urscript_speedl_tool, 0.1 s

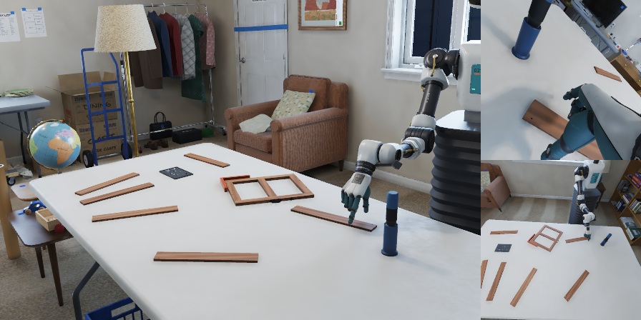R 366 654 1466, -2 100 -2, -63 -3 -78, 72, tips 15 -12 123, 15 105 124, 6 43 74, -10 40 66, -21 39 59. Base. Camera 692, -1 29 96, 100 4 0

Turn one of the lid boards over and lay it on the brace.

speedl(in_tool([-0.102, 0.008, -0.058, 0.00, 0.00, 0.00]), a=5)
rq_move(64)
set_thumb([0.000, 0.000, 0.000])
set_index([0.000, 0.000, 0.000])
set_middle([0.000, 0.000, 0.000])
set_ring([0.000, 0.000, 0.000])
set_little([0.000, 0.000, 0.000])
set_base([0.000, 0.000, 0.00])
